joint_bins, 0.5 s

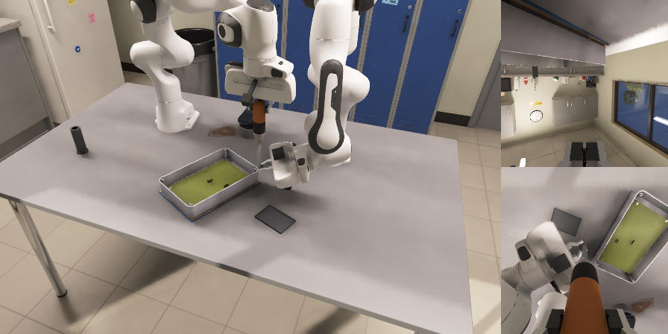R joints 29 25 35 83 -15 77 65, 429 203 374, 0 0 -100, 0 -100 0, 36. L joints 36 5 -37 163 111 73 13, 425 213 155, 41 -88 -25, 90 43 0, 3. Camera 1345 541 880, -75 -30 -59, -37 93 -1

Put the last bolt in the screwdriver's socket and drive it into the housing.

128 127 128 128 128 128 128 1 127 128 127 128 127 129 128 53
